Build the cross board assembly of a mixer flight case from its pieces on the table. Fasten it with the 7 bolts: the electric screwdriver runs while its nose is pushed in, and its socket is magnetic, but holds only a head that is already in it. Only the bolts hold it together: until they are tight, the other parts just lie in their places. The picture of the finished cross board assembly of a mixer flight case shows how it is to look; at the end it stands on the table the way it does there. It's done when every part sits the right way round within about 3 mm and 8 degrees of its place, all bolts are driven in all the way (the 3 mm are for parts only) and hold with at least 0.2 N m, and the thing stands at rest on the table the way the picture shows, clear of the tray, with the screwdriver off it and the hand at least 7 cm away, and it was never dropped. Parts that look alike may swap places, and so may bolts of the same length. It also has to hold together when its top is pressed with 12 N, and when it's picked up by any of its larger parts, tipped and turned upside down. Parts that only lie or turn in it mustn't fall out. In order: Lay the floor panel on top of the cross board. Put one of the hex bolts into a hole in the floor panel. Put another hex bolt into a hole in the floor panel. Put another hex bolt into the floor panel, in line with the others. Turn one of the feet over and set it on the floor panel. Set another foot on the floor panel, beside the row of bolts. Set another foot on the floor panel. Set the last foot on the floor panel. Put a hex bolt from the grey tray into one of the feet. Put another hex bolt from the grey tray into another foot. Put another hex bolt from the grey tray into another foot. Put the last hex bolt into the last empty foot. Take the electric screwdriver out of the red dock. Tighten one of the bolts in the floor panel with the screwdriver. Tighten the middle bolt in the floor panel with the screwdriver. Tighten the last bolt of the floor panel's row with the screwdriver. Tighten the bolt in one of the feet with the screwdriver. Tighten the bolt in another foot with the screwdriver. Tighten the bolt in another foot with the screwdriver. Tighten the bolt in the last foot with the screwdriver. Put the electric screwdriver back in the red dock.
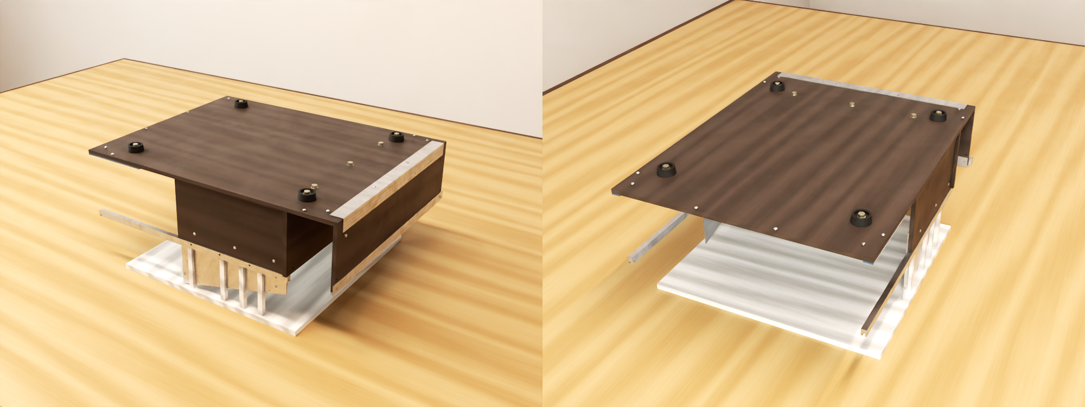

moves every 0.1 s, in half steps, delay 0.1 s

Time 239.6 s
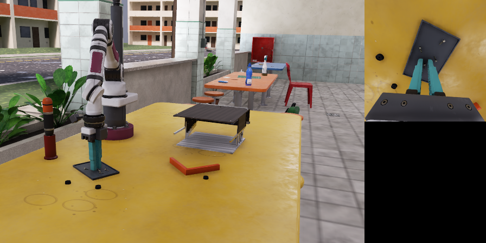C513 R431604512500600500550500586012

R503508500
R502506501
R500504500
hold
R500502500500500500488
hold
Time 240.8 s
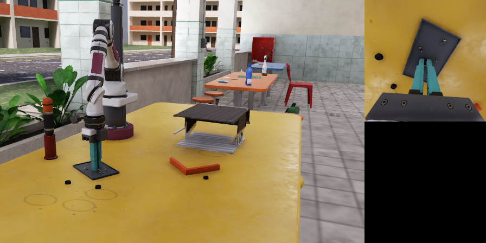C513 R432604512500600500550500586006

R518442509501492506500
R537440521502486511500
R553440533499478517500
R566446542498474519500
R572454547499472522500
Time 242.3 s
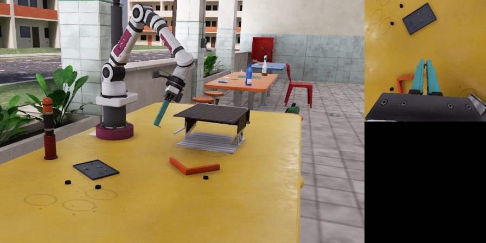C513 R480572543459587471480522595006

R571482562491470518500
R571484559488470519500
R569484558487470518500
R571482559488470516500
R569482558488470516500
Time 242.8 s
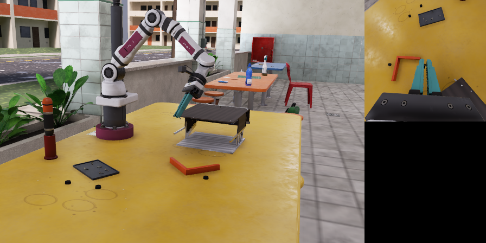C513 R498567559456575450450526583006

R565480557485470516500
R565478557485468516500
R566478558486468515500
R567480561486470515500
R566482562485470516500
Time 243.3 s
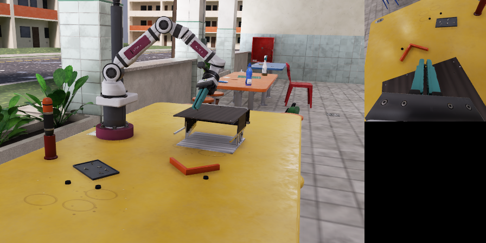C513 R516561575463561430426526562006

R562484560484468515500
R560486560485468514500
R560486560485468514500
R561484559484468515500
R562484560484468515500
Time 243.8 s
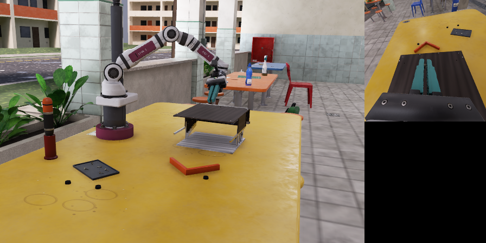C513 R532557591478546414409522535006

R564486564485468514500
R566490565483468512500
R566492565482468514500
R564498564482468514500
R562504564482468514500
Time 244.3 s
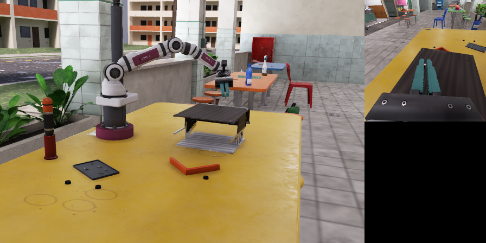C513 R549553608499530405401512505006

R558518562482470514500
R555532557485472514500
R540544540488478509500
R523550523494486505500
R512544511
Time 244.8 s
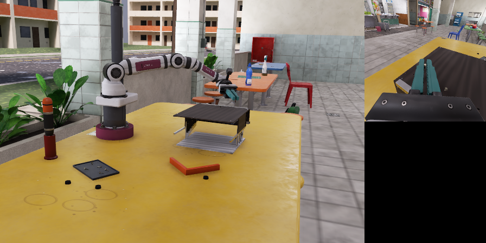C513 R562561621517518403402501483006

R505530504
R501516498
hold
hold
hold
hold
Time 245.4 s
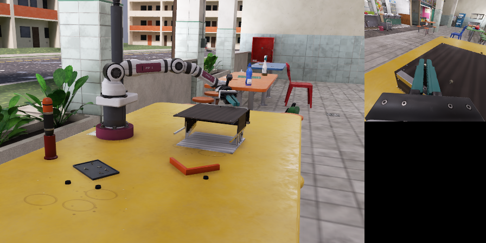C513 R563566621519518403402500481006

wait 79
R500502500
R500504497502500501500
hold
hold
hold
hold
hold
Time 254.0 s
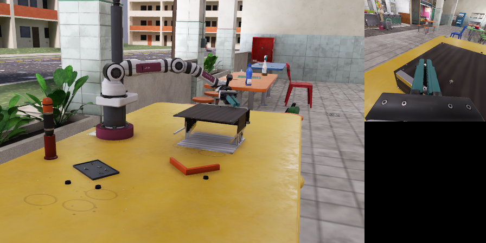C513 R563567621519519404402499481006

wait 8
R500502500
R500506500
R500508500
hold
R500504500
hold
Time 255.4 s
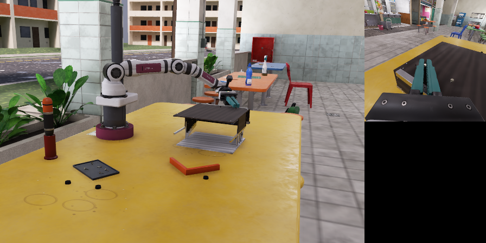C513 R563568621519519404402500481006

hold
hold
hold
hold
hold
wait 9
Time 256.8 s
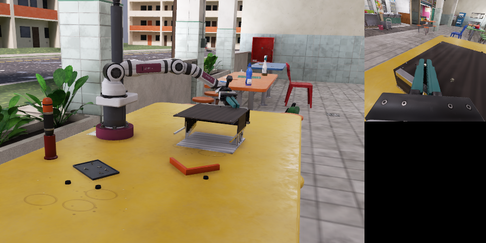C513 R563568621519519404402499481006

hold
hold
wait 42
R500500500500500500514
R500500500500500500506
hold
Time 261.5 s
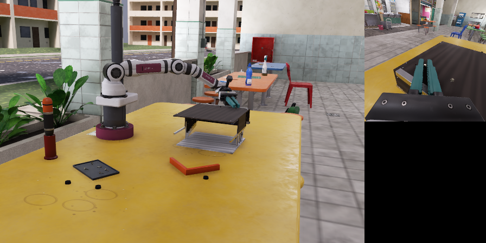C513 R563568621519519404402499481016

R499492502
R498476503
R489460492504504498500
R476452472510510497500
R460458450515518496500
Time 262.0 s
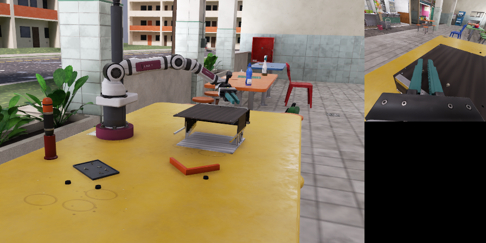C513 R561562620517521404402501483012

R447472434520524497500
R436486426524528495500
R431494420525530497500
R431502420525530497500
R434508425525530494500
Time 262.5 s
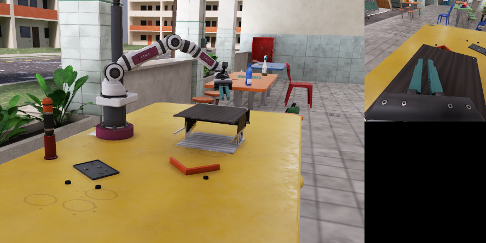C513 R546557601498539408400506505012

R434512425525530494500
R430514424525528494500
R428516423525526494500
R430516424525526494500
R430516424523528493500
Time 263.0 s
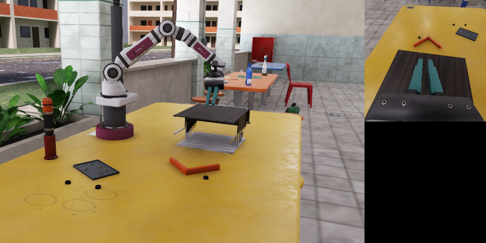C513 R527561581480559422405508530012

R429514428523526493500
R428514430523524493500
R428516430522524491500
R426518432520524490500
R426520436520524490500
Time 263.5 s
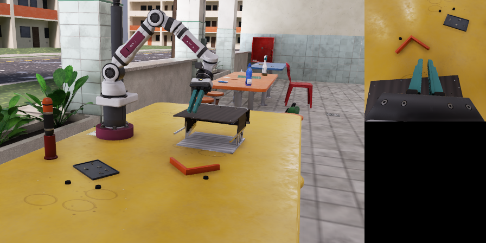C513 R506565560470577444416506554012

R429520438520524490500
R432520438518522489500
R430518437518522489500
R427518437517522488500
R423520439517520488500
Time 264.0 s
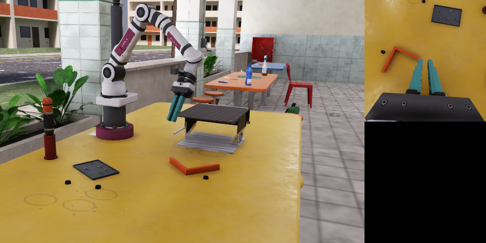C513 R490570545469588463428504569012

R420522439515520486500
R420522437512520487500
R422524438512520487500
R422522441514520485500
R422518443512520484500
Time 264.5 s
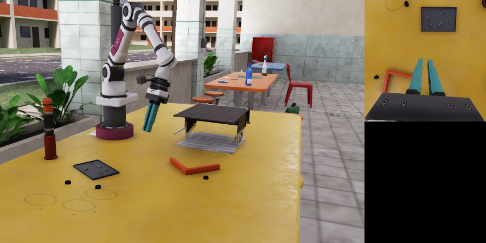C513 R469576529476595482443501582012

R424520445509520484500
R426528446508518486500
R427534447506518485500
R426538452508518483500
R431544452508518483500
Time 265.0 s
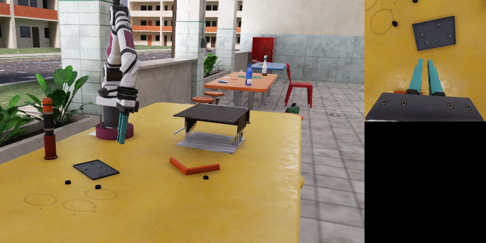C513 R449583515489599495458500591012

R434554452505516484500
R446564459501512488500
R462568471500510493500
R478560483
R490546490498502499500
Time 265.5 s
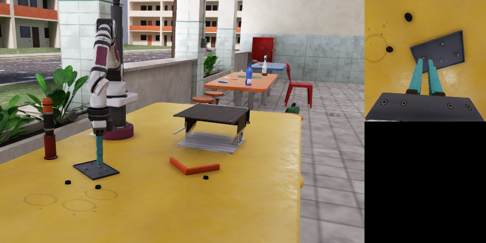C513 R435599506500600501469499595012

R495528494
R497514498
hold
R500500500
hold
hold
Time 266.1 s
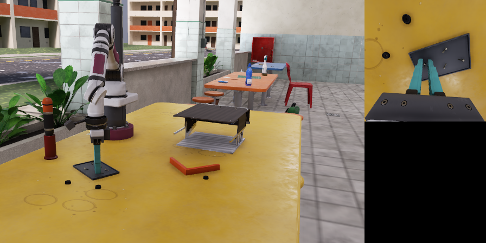C513 R434604505500600500470500595012

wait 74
R501500498500498500500
R501502498500496500500
R500504500
R500508500
R500510500
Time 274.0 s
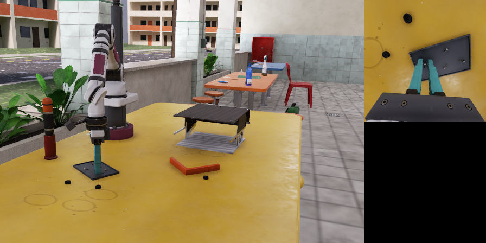C513 R434604505500600500468500595012

R499508502
R499504502
hold
R500502500500500500488
hold
hold
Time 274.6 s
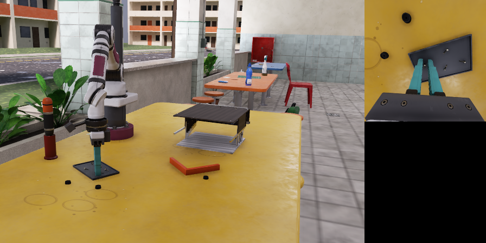C513 R434606505500600500468500595011

hold
hold
R500492500
R502478501
R508460506499498502500
R515444514499496504500
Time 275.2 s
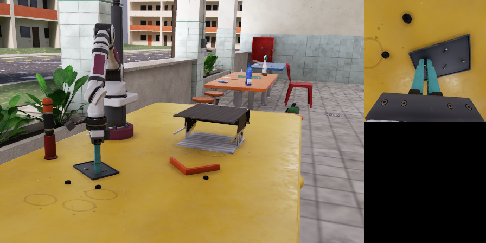C513 R434603505500600499468501595006

R528434526498492509500
R542430537498488513500
R551438549497486518500
R555450557495484519500
R558458562493484520500
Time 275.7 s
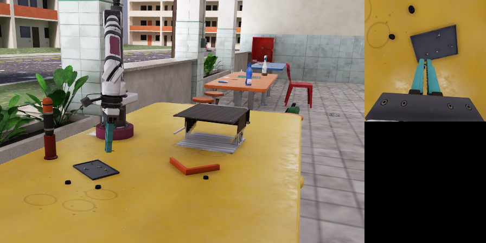C513 R443587513491599495460501592006

R560462566493484520500
R560468566491482518500
R559472568492482517500
R560474570491482516500
R561474572489482517500
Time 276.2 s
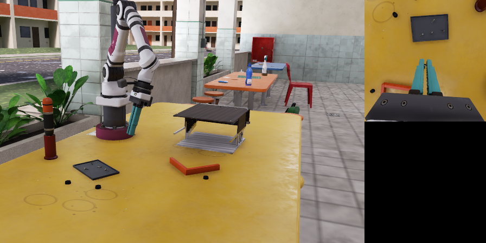C513 R460577532474595482445500583006

R563474573488482516500
R563476573488482516500
R561478572486480515500
R561478572485480514500
R560478573484482515500
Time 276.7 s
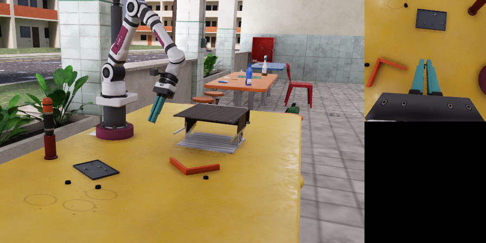C513 R475571549465587466432501573006

R558478576484482515500
R556478578483480512500
R553478578482478511500
R553480578480478513500
R555480580479480511500
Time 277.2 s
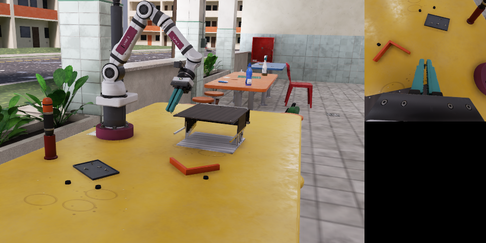C513 R491564572464573443418504557006

R555482580480480510500
R551482582480478510500
R549482580477476510500
R549482580477476510500
R551482582478476509500
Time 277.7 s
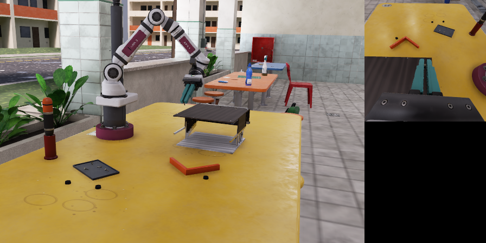C513 R504559591470558424409505540006

R554482584477476507500
R556484585475476506500
R555488587475474506500
R555494587475472506500
R551500584475472506500
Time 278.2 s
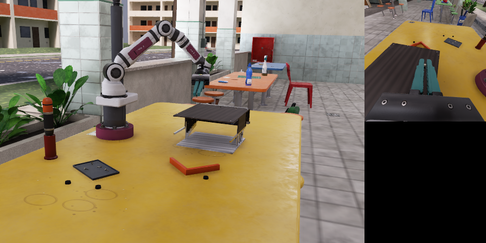C513 R518554613485538409402504518006

R545514579478474506500
R540530573479476504500
R528544552485482504500
R513550530492490501500
R505544514497494500500
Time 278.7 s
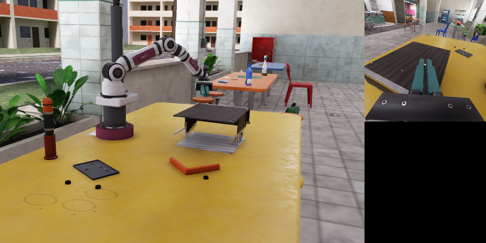C513 R529559633503519402400501497006

R502530507
R502516504
hold
R500500500
hold
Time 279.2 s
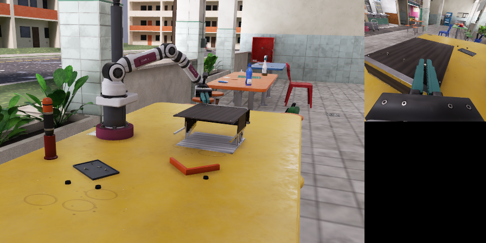C513 R530566635506518402400500494006

hold
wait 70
R500502500502500501500
R500506500
hold
hold
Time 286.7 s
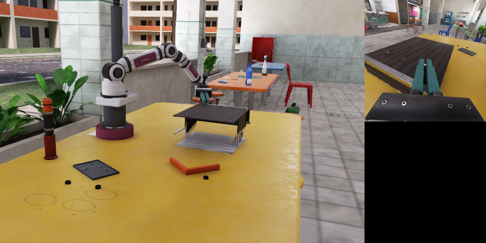C513 R529567634506518402400500494006

hold
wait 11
R500504500
R500508500
R500508500
hold
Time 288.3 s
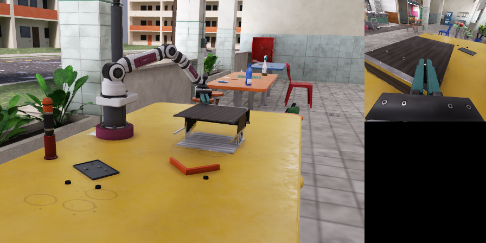C513 R529568635506518402400500494006

R500502500
hold
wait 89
R500500500500500500515
R500500500500500500506
hold
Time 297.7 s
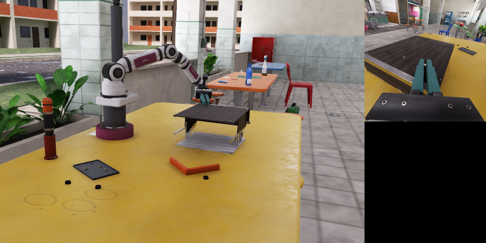C513 R529568635506519402400500494013

hold
hold
hold
R500496500
R500484500
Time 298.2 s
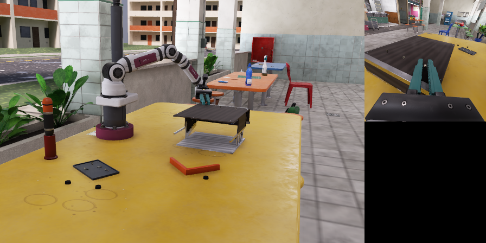C513 R529568634506519402400500494012

R502470501501502498500
R506458505507504490500
R510456507515508481500
R511466508518510473500
R513482510519510472515
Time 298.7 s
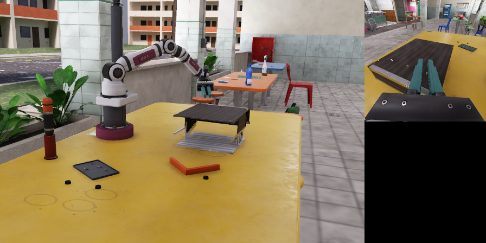C513 R531559636504526403401510499012

R516492509519512472500
R518498509519512472500
R518502509520512470500
R517506511520512470500
R517508511519512472500
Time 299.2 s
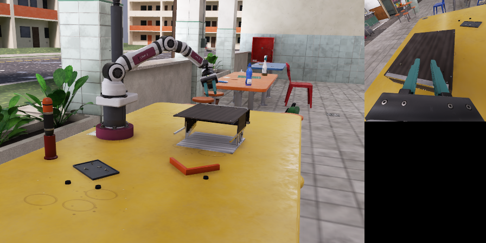C513 R535558638502542409407535514027

R519508512519512472500
R520510513519514472500
R522512511519514472500
R522512511520512470500
R520510513520512470500
